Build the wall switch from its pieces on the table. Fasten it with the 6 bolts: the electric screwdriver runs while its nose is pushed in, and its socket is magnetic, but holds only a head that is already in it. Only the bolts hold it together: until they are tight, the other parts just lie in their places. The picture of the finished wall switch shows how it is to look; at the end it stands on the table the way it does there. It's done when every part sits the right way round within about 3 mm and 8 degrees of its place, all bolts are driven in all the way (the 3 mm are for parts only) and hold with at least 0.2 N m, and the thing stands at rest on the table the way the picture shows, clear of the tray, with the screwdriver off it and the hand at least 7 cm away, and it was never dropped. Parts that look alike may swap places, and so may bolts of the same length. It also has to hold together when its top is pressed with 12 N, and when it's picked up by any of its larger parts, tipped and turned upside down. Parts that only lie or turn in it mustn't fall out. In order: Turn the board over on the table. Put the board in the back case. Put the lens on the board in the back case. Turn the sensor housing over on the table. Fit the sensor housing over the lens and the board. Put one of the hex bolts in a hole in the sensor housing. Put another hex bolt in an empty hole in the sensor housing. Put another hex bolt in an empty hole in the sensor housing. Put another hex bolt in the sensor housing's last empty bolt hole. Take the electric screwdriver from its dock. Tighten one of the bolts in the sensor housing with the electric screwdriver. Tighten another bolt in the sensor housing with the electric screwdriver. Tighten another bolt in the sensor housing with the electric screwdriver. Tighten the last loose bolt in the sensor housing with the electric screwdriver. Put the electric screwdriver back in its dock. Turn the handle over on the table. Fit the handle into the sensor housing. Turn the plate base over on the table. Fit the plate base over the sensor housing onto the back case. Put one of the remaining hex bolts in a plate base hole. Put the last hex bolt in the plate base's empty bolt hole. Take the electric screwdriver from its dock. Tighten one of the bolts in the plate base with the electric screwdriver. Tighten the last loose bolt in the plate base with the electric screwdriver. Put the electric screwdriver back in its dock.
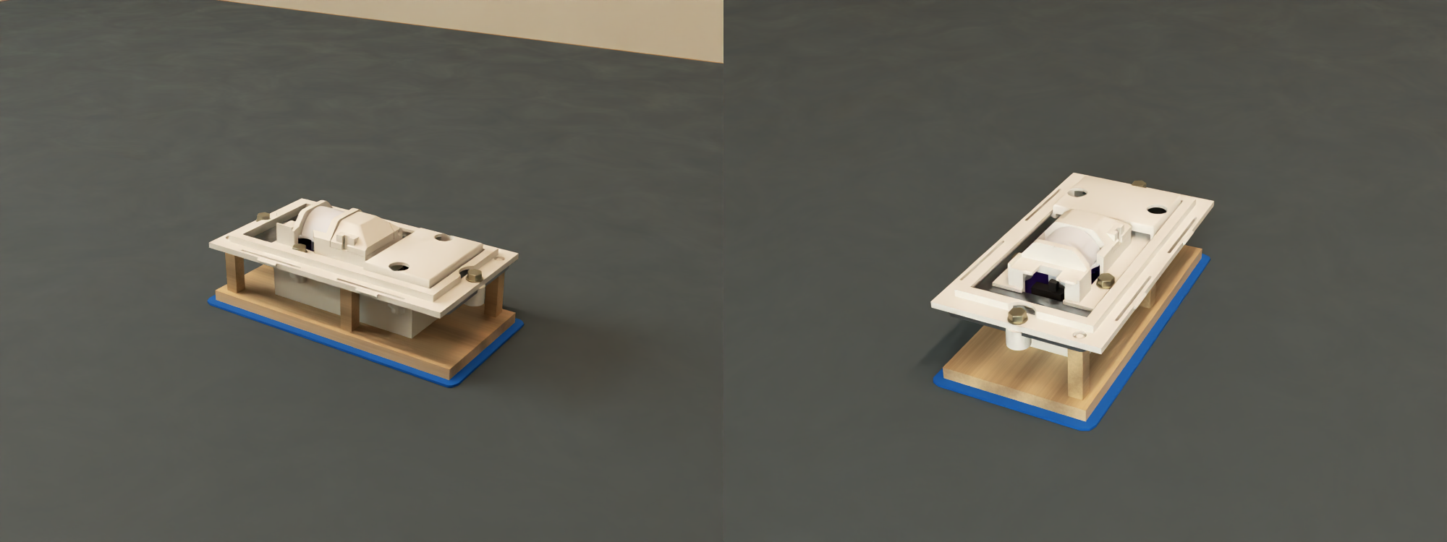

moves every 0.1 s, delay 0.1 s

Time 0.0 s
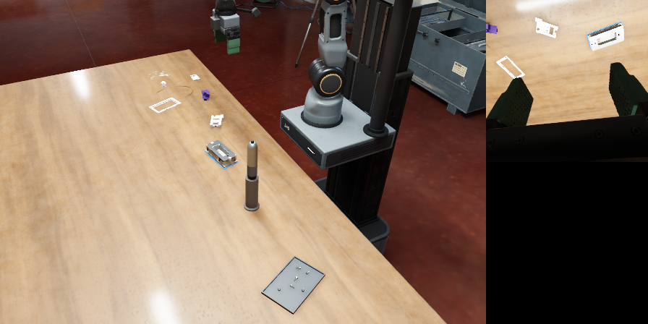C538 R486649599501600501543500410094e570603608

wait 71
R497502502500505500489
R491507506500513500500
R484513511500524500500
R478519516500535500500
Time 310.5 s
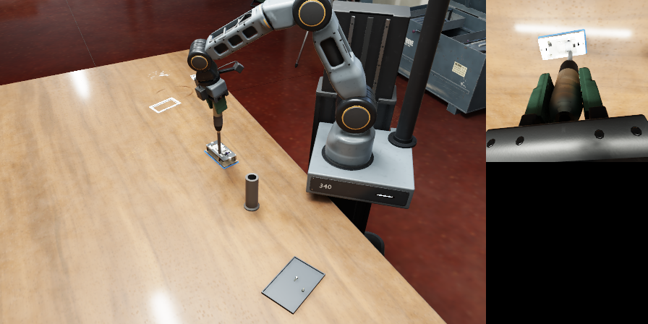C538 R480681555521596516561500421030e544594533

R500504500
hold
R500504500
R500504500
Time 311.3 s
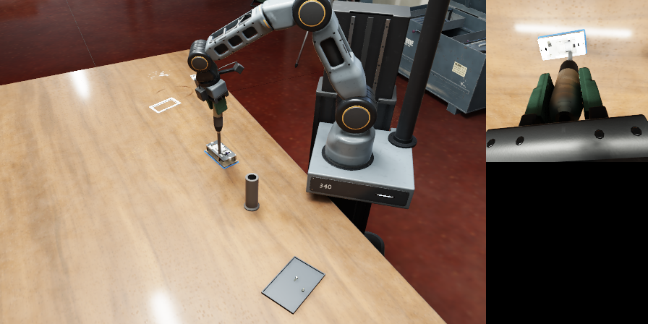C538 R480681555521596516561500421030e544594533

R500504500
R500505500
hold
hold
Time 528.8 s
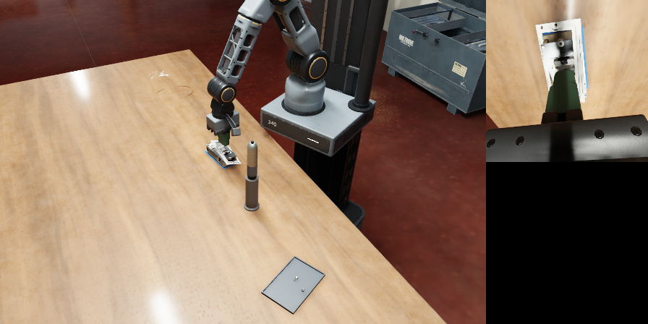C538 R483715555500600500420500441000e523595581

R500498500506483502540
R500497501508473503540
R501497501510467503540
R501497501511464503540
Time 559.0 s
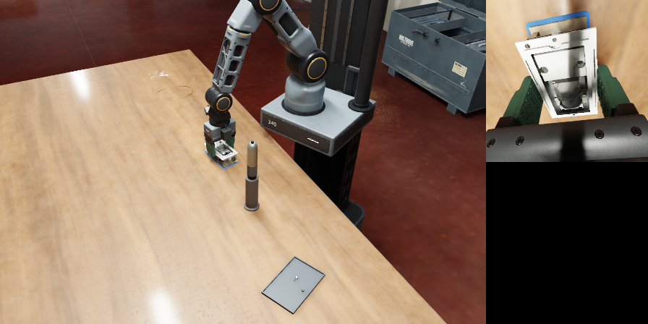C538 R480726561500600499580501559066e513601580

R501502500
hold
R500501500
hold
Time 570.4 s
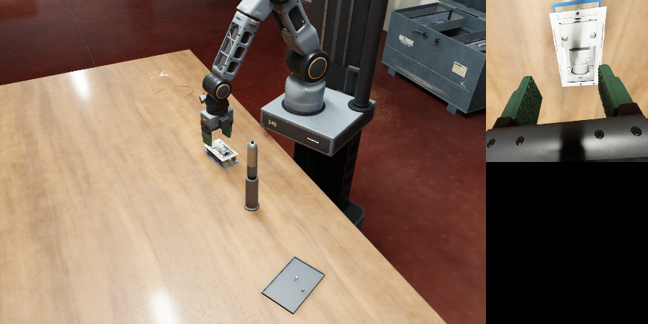C538 R475709553493600502571504570066e525594581

R481470455506481513495
R484471454505482513500
R486471450505483514495
R490474448505483515500
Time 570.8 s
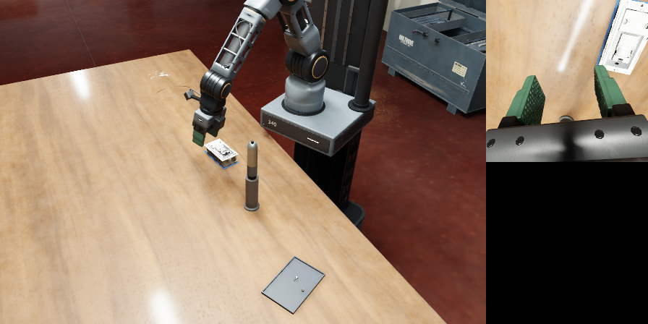C538 R468698536475597506552508585061e528594577

R494476447504484515495
R498479447503484515500
R501481447502485514495
R505484445501485514500
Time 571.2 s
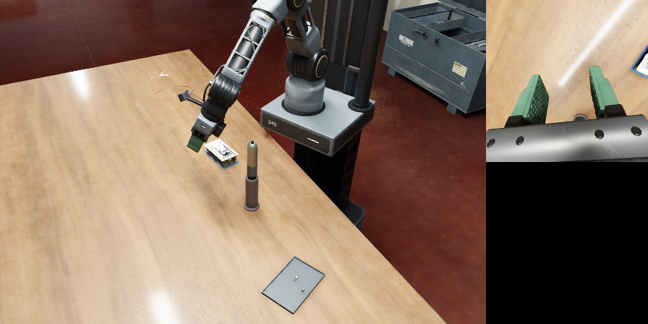C538 R465687514454588504528510596051e530596569

R508488444501485514495
R513493443500484513500
R517497444500485512495
R522500445499485512500
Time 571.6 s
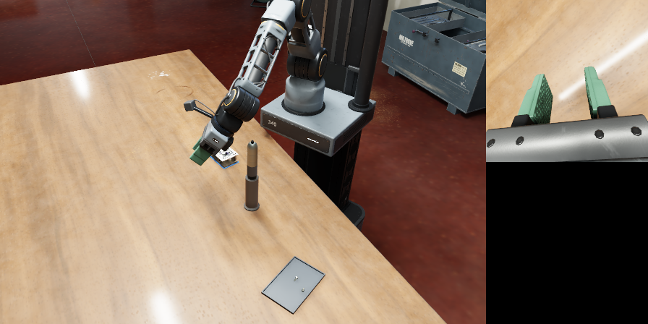C538 R470682487436576491500511599037e534603557

R525504447499485511495
R529507450499485510500
R532511451499485509495
R534515454499485508500
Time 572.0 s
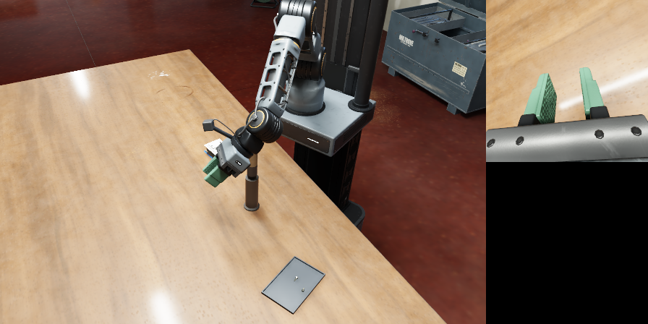C538 R479683467428566478480511597031e537608549

R534518458499485507497
R537520461499485506500
R540523464500485505500
R542526469500485505500
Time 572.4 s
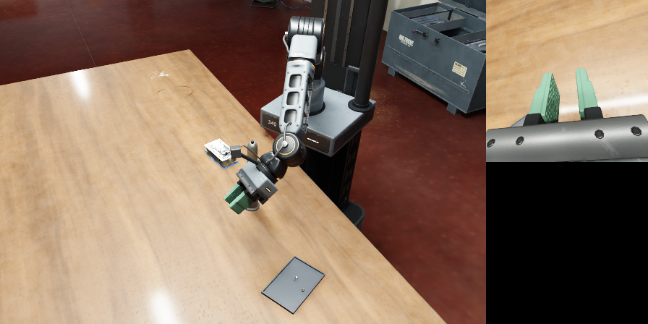C538 R494689448428558462459508591024e543617540

R541527473500485505500
R542529476501485504500
R543531476501486503500
R541533480501487502500
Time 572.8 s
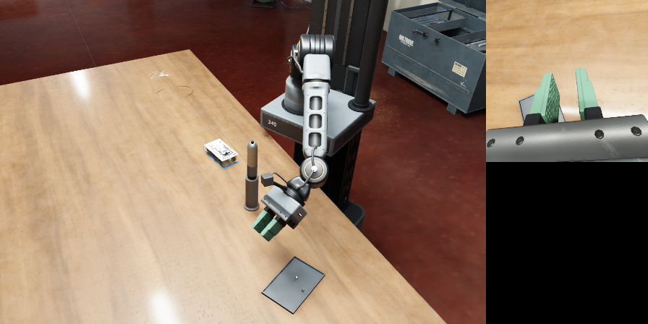C538 R514702435435553446438503578024e551629531

R540536485502487502500
R534537489502489502500
R526536492501492501500
R514530496500495501500
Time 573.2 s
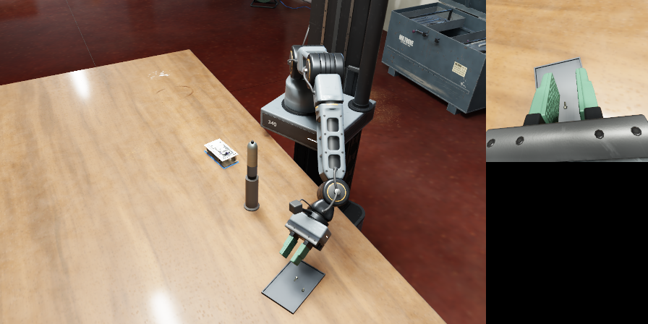C538 R529715429442553437426500568024e556638528

R505521499500498500500
R500510500
R499504500
hold
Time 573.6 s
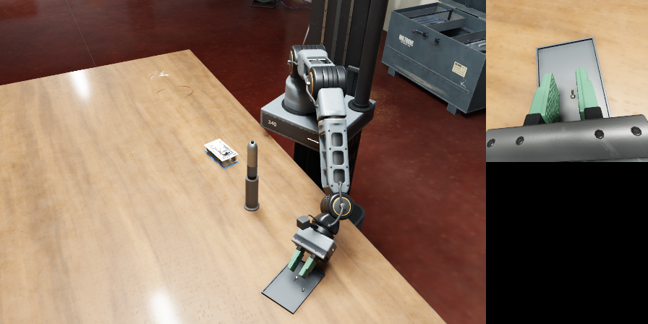C538 R532724428445553435424499565024e557645526

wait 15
R500500500500500500495
R500501501
R499503502
R499505502
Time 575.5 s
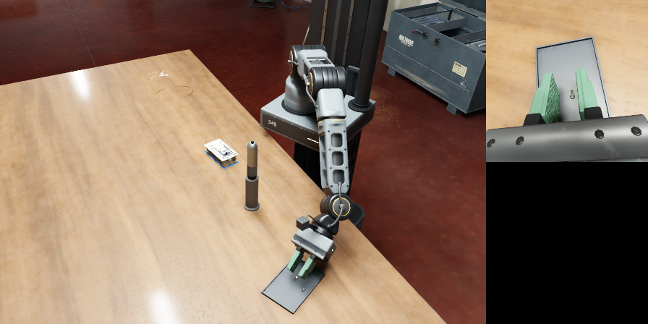C538 R532725428445553435424499565024e557645526

R500506502500499500496
R501505501
R500505500
R500504500
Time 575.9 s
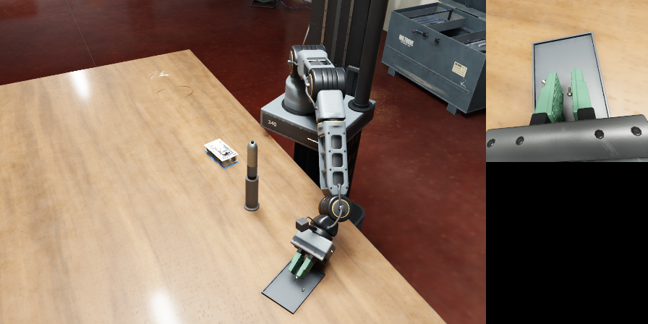C538 R532727428445553435423499564014e557646525

R500503500
R500502500
R500502500
R500502500
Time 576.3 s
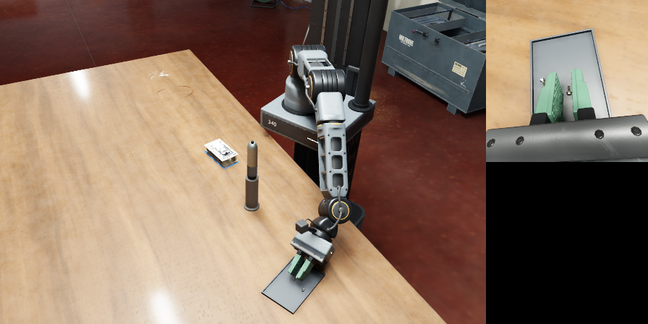C538 R532729428445553435423499564014e557647525

R500502500
R500500500
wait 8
R500499500500500500496
hold
R500499500500501500496
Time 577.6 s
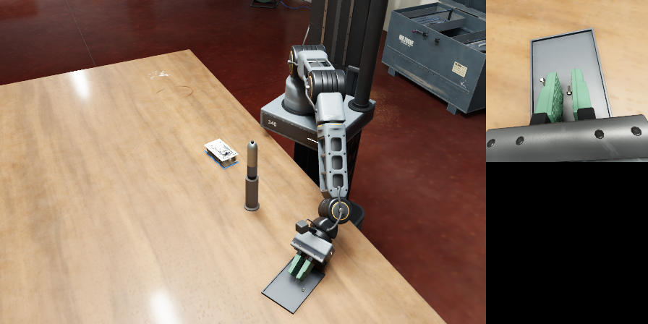C538 R532729428445553435423499564014e557647525

hold
hold
R500500500500500500497
hold
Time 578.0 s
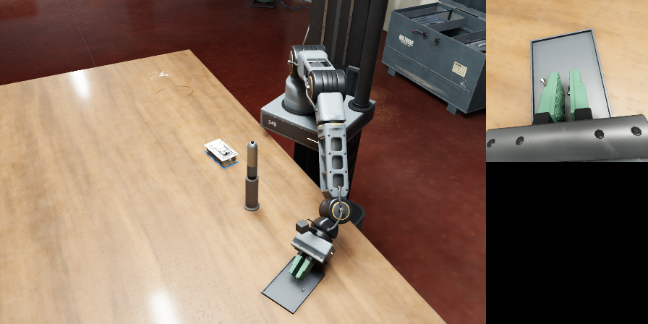C538 R532728428445553435424499565007e557647525

R500500500500500500497
hold
hold
R499500500500500500505
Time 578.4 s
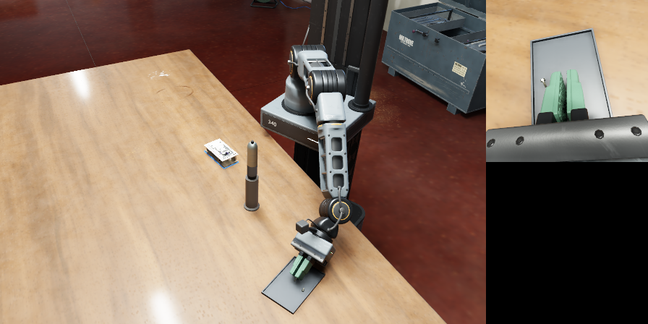C538 R532728428445553435424499564005e557647525

hold
hold
hold
hold
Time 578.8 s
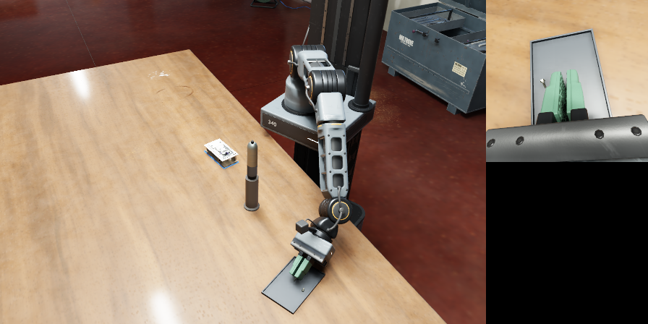C538 R532728428445553435424499564005e557647525

hold
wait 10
R500499500
R500490501
R499479502
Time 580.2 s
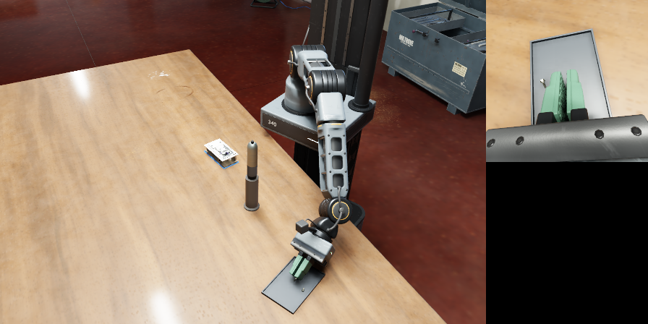C538 R532728428445553435424499564005e557647525

R488469504500503500500
R474465507500507500500
R462466511500510500500
R455469515500513500500
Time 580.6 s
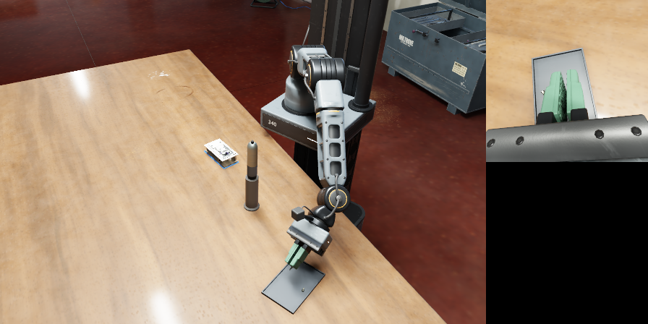C538 R525715431441552439428499569005e553635529

R452473519501514499500
R453476522502514499500
R454477525502514499500
R454479529502515498500
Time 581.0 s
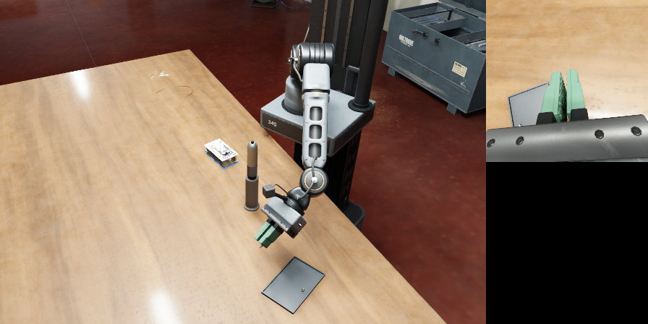C538 R508705438432554450441499581005e548629532

R456481532503515497500
R458483535504515496500
R459484539504515496500
R459487542504514495500
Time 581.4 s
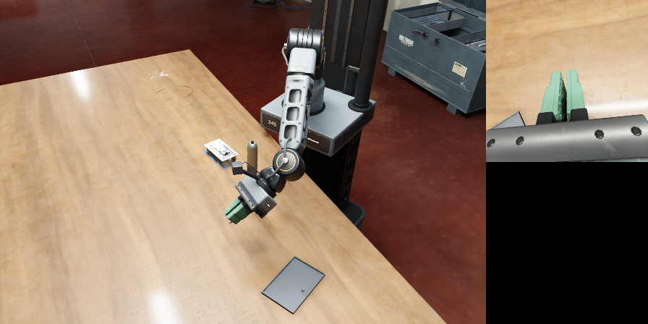C538 R489697451425558468459498591005e540622537

R462489544503514494500
R464489546504515493500
R468489548504515493500
R471491549504514492500
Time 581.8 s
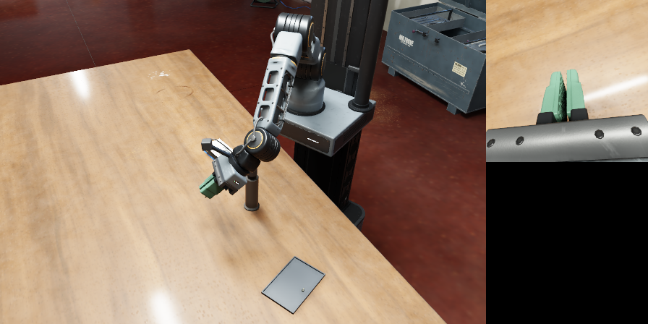C538 R473692470426566487479496598005e534614545

R474494551504514490500
R477497552503514489500
R481500553503514488500
R484503555503515487500
